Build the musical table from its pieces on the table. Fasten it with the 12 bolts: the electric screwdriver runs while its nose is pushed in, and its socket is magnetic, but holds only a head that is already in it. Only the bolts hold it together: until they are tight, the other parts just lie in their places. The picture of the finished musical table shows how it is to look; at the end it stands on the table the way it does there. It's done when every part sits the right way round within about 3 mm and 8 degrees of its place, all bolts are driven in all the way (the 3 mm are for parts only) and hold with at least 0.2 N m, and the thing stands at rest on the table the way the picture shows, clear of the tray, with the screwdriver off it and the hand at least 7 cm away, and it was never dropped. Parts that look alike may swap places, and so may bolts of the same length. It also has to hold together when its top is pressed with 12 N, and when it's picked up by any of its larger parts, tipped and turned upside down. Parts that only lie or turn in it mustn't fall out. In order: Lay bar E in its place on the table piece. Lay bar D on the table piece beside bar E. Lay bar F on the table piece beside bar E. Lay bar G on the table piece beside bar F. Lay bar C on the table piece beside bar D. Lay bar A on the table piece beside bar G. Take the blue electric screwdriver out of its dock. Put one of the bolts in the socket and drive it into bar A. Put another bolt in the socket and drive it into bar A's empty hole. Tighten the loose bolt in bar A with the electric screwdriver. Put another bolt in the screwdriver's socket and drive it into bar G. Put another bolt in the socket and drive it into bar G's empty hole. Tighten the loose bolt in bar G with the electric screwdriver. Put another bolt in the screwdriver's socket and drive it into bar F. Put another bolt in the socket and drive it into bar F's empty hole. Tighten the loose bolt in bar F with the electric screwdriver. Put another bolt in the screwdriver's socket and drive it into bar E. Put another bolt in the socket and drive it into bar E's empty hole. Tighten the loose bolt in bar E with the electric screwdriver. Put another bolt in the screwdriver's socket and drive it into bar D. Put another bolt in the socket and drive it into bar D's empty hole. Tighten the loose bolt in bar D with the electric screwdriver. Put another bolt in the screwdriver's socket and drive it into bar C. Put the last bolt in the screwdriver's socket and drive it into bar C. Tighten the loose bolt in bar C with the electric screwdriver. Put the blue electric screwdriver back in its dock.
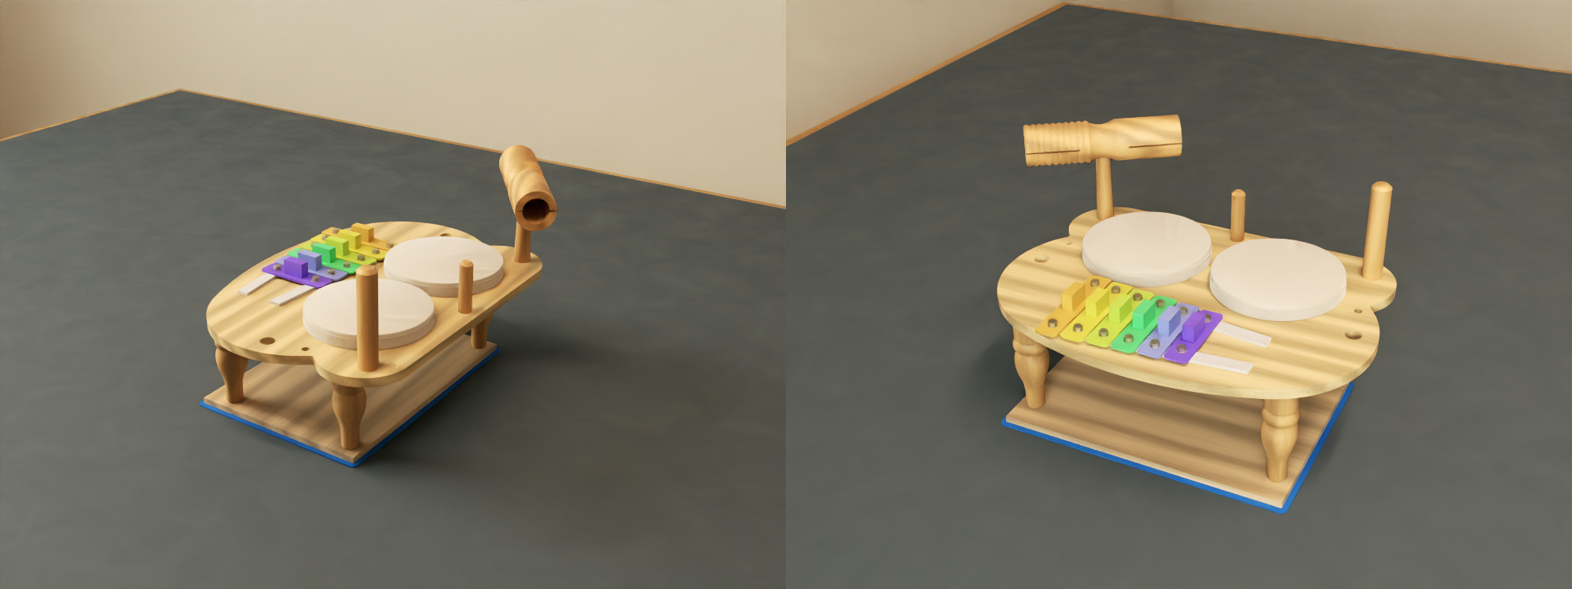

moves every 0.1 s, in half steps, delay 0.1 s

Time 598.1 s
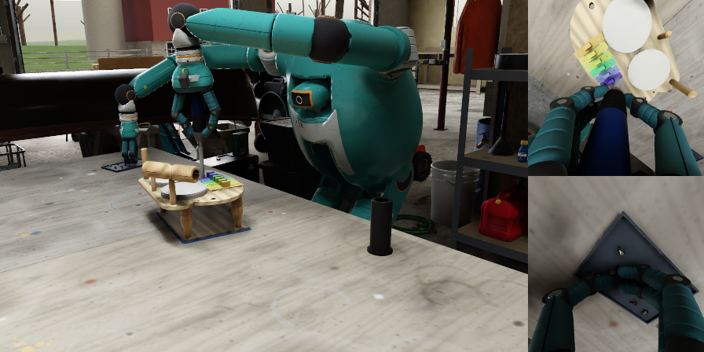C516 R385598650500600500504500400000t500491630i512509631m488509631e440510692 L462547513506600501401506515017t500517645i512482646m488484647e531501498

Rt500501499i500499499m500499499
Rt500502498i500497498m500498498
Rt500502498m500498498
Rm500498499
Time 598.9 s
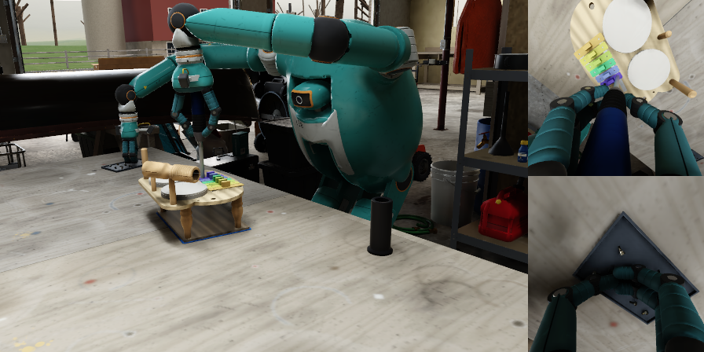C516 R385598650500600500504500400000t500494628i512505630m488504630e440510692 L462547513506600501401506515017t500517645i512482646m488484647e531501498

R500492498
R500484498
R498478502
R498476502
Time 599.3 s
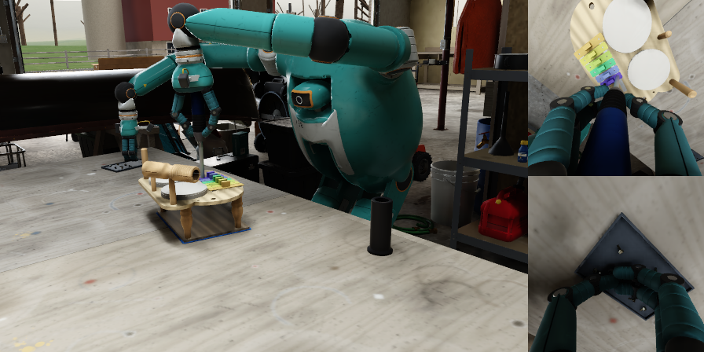C516 R385595650500600500504500400000t500494628i512505630m488504630e441509692 L462547513506600501401506515017t500517645i512482646m488484647e531501498

R500480500
R500488500
hold
hold
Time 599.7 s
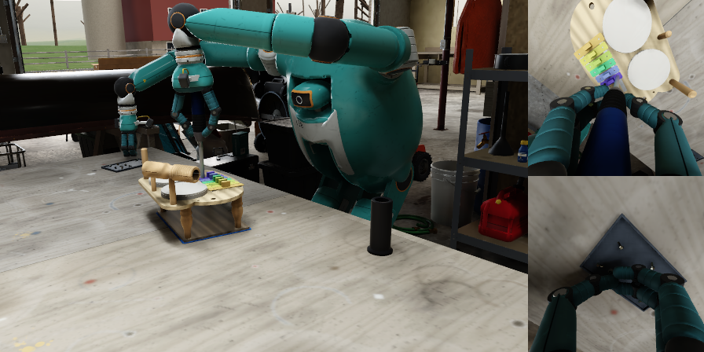C516 R385592650500600500504500400000t500494628i512505630m488504630e441508693 L462547513506600501401506515017t500517645i512482646m488484647e531501498

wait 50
Li500526487
hold
hold
hold
hold
hold
hold
hold
hold
hold
hold
hold
R500498500 L500496498
R502492498500498500500 L500488498
R505484493498492498500 L502478500
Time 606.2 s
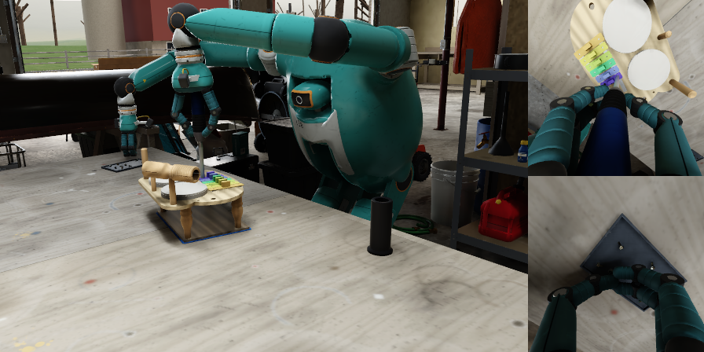C516 R385591650500600500506500400000t500494628i512505630m488504630e441507693 L462546513506600501401506515017t500517645i512482646m488484647e531500498

R512476487495478497500 L513474506
R518476480493464495500 L525482515e520480488
R523480471488450492500 L537494521e531478480
R526486466484442491500 L542508524
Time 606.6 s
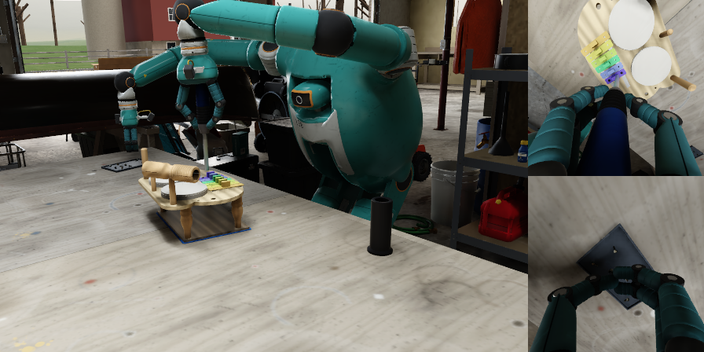C516 R389586644506600493536492407000t500494628i512505630m488504630e441506694 L469544517506600500401505515017t500517645i512482646m488484647e535496495

R528490466482440493500 L530518517
R528488464481440496500 L512516508
R528492466481440496500 L500512502
R528492468479440498500 L498504498
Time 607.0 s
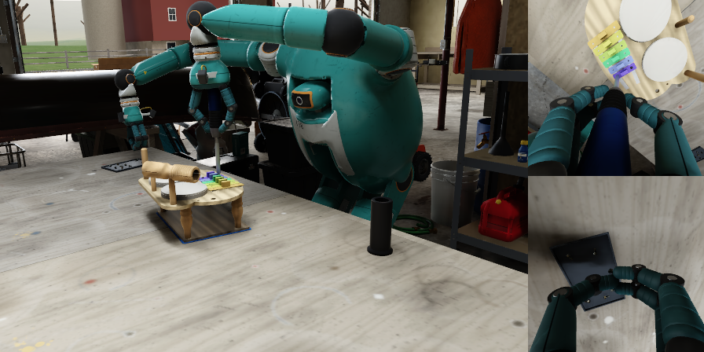C516 R396584637514598484572479434000t500494628i512505630m488504630e441507694 L471546518506600500401506515017t500517645i512482646m488484647e538498493

R526492468477442498500 L500502498
R526492468476442501500 L504502499
R526492468476442503500 Lm500518493
R526490468474442503500
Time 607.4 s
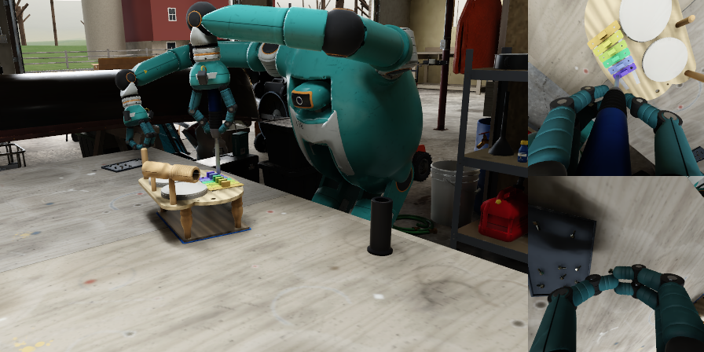C516 R402582629522594475593472476000t500494628i512505630m488504630e441508694 L471546518506600501401505515017t500517645i512482646m488484647e538498493

R526492466472444503500 L500502502
R524492465471444506500 L498502502
R524490465471446508500 L496502501
R524490467469446508500
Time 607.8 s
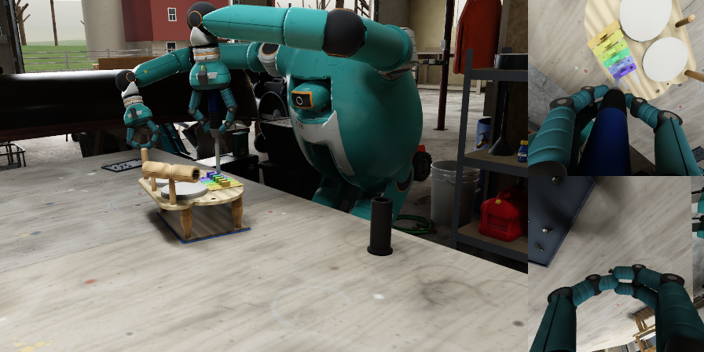C516 R407580623530590467595475516000t500494628i512505630m488504630e441511693 L471546518506600500401506515017t500517645i512482646m488484647e538498493

R526490466467446509500 L498500498
R526492466465448511500e499506496 L497500496
R526492466466450513500 L501502496
R524490467464450515500
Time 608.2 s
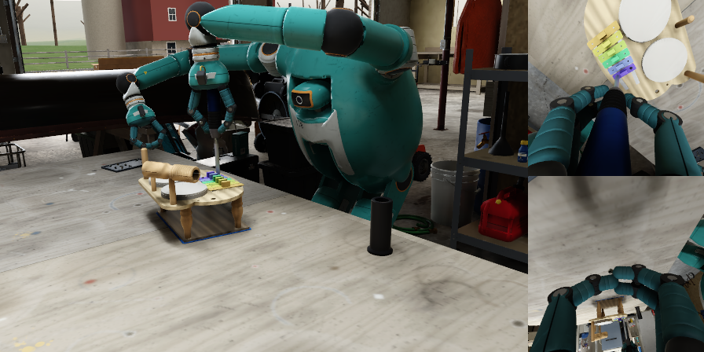C516 R413578615537583458582492557000t500494628i512505630m488504630e441513692 L471546518506600501401506515017t500517645i512482646m488484647e538497494

R528492468464450515500 L502506500
R528488468462452516500 L502510502
R528490468460454516500 L500514502
R528490468459456518500 L500512502
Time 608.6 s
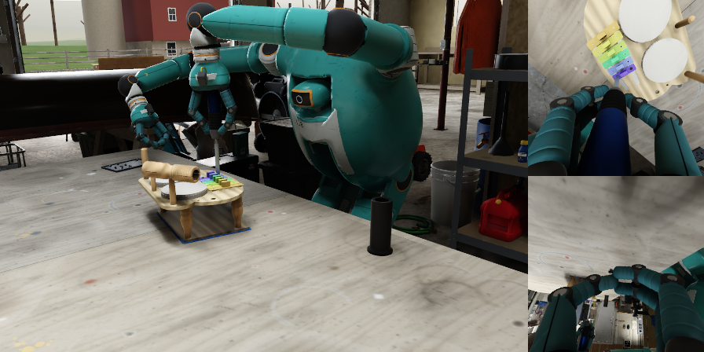C516 R420575607545574450551524582000t500494628i512505630m488504630e440517692 L471547518505600501401505515017t500517645i512482646m488484647e538498493

R528492466459456518500 L500512500
R528492466459458520500
R528492464457460521500 L500508500
R526490466456460523500
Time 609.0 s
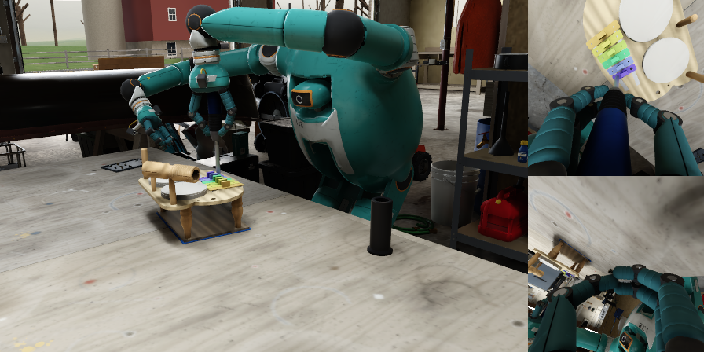C516 R426574600551566444522552582000t500494628i512505630m488504630e441523691 L471548518506600501401506515017t500517645i512482646m488484647e538498493

R524492465456462523500
R524494465456464523500 L502508500
R526492466454464525500
R528490466452466526500
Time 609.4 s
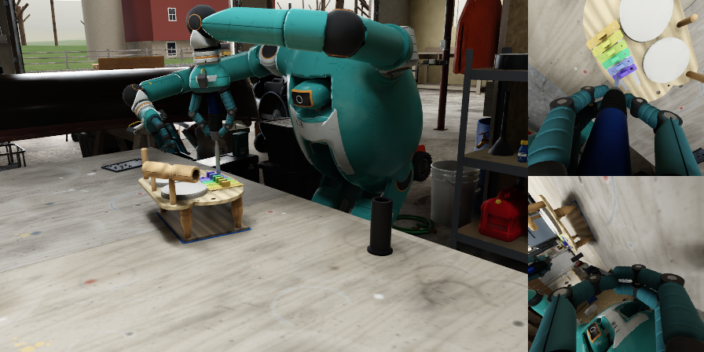C516 R431572592556556439488578561000t500494628i512505630m488504630e441531688 L471548518506600500401505515017t500517645i512482646m488484647e538498493

R528490464452468526500 L502508500
R526490464452470526500
R526490466451472528500
R529492470451474528500
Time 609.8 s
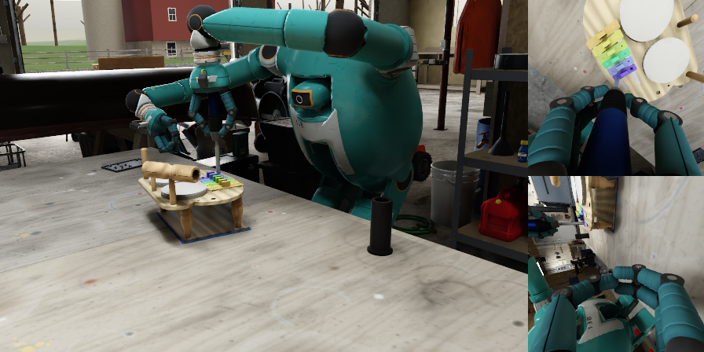C516 R437569584561545434461589524000t500494628i512505630m488504630e443539685 L471548518505600501401505514017t500517645i512482646m488484647e538498493

R529492470451476528500 L500508500
R528492466451478528500
R528494468456482527500
R527496470463486521500
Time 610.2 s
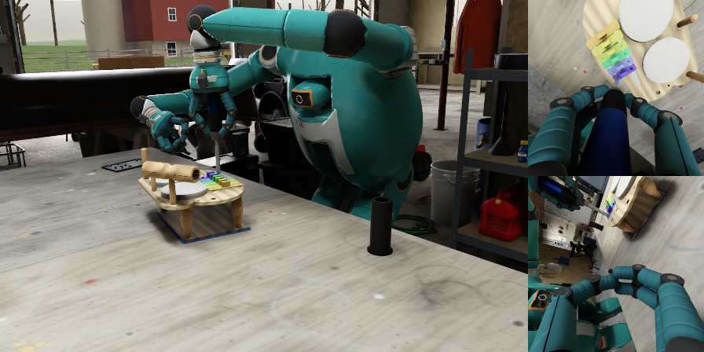C516 R445567577564533430440578481000t500494628i512505630m488504630e446549682 L471548518506600501401505515017t500517645i512482646m488484647e538498493

R522500475476490513500 L502504500
R518504478489496506500 L502502500
R517506480e496504493 L502498500
R513506483 L502498500
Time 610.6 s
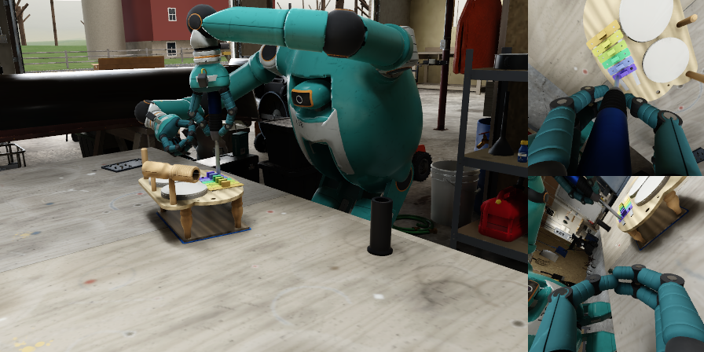C516 R448568572565530430437573473000t500494628i512505630m488504630e447553679 L471547518505600501401505515017t500518645i512482646m488484647e538498493

R508504488
R504502491 L500500500
hold
hold
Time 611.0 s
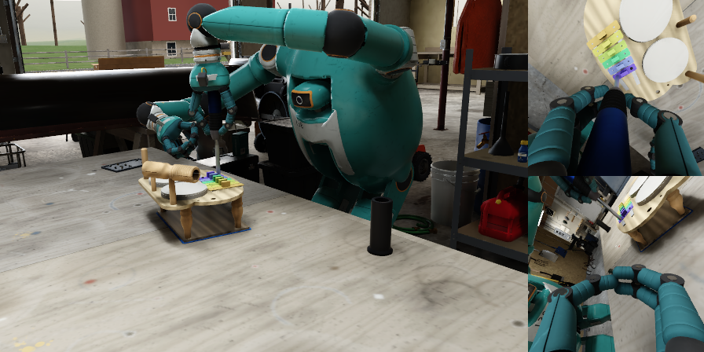C516 R449568570565530430437573474000t500494628i512505630m488504630e446553678 L471547518506600501401505515017t500518645i512482646m488484647e538498493

hold
hold
R500500500
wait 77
L500496498
L500486498
L499470504505500503500m500518492
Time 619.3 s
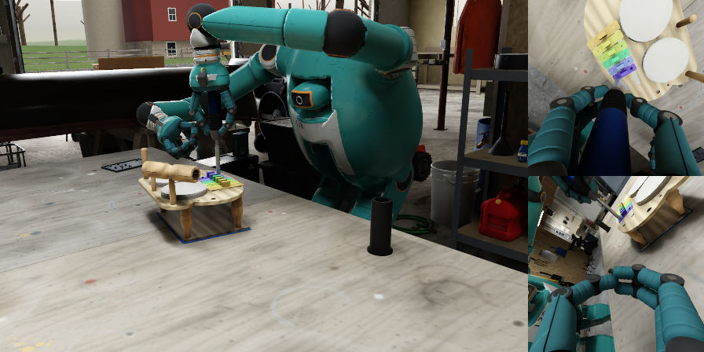C516 R449568570565530430437573474000t500494628i512505630m488504630e446553678 L471547518506600501401506515017t500518645i512482646m488484647e538498493

L498454511508500509500
L493458528510500510500
L483468550515500513500
L479482567517500515500
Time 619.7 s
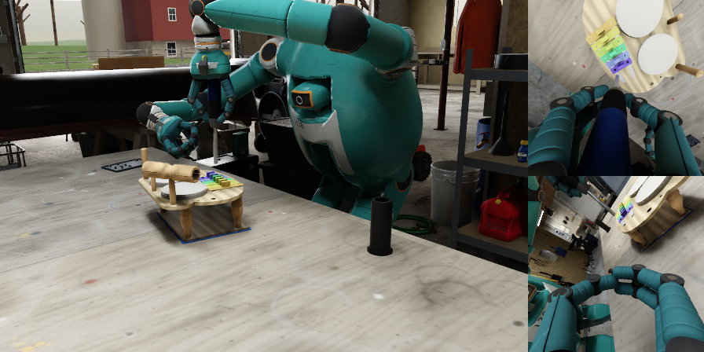C516 R449568570565530430437573474000t500494628i512505630m488504630e446553678 L469538524498600509401497515017t500518645i512482646m488484647e539495493

L477490572517500515500
L476492574517500515500
L476492574517500515500
L476494574517500515500
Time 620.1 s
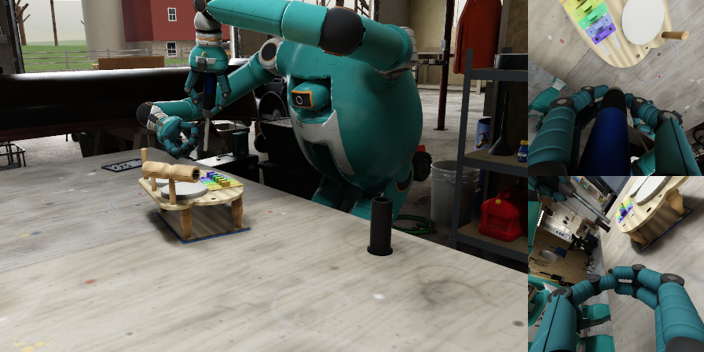C516 R449568570565530430437573474000t500494628i512505630m488504630e446553678 L465537539488597520402485514017t500518645i512482646m488484647e536498495

L476496574518500517500
L477498570517500515500
L478500563515498513500
L483506548510500510500
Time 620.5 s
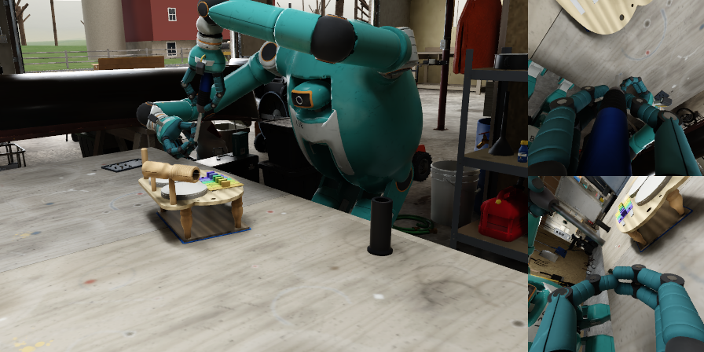C516 R449568570565530430437573474000t500494628i512505630m488504630e446553678 L459536555477592532404473511017t500517645i512482646m488484647e533502497

L489510529505500505500
L494510513
L499506504
L500502500
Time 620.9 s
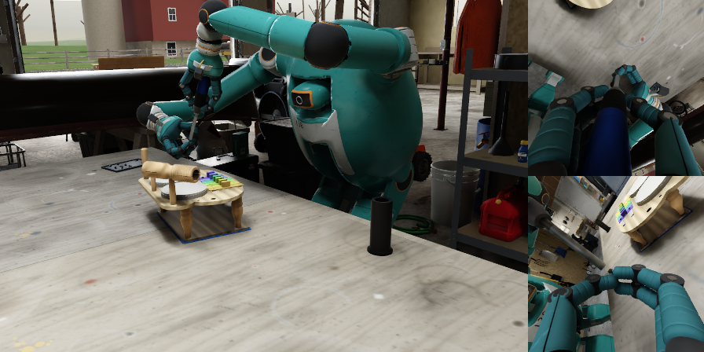C516 R449568570565530430437573474000t500494628i512505630m488504630e446553678 L457538561474590535405469510017t500517645i512482646m488484647e531504498

hold
hold
hold
hold
hold
hold
hold
hold
hold
hold
hold
hold
hold
hold
hold
hold
hold
hold
hold
hold
hold
hold
hold
hold
hold
hold
hold
hold
hold
hold
hold
Li500526488
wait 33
L500498500504494497500
L498500500507480493500
